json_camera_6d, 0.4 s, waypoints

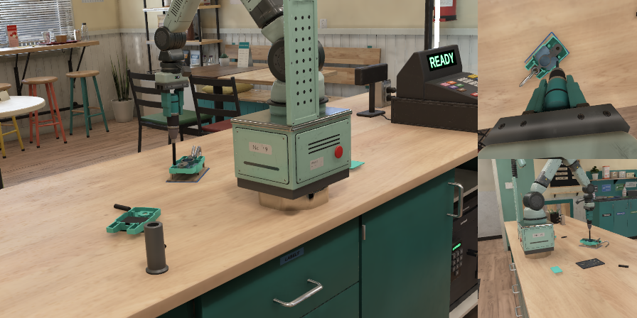R -203 -146 1918, 1 97 25, -69 19 -69, 36. Camera 552, -5 -97 -26
{"arm": {"position": [-0.203, -0.146, 1.918], "rotation": [0.719, 0.169, -0.674, -0.695, 0.187, -0.695], "gripper": 0.036}}

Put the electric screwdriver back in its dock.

{"arm": {"position": [-0.204, -0.164, 1.912], "rotation": [0.720, 0.157, -0.676, -0.694, 0.194, -0.693], "gripper": 0.000}}
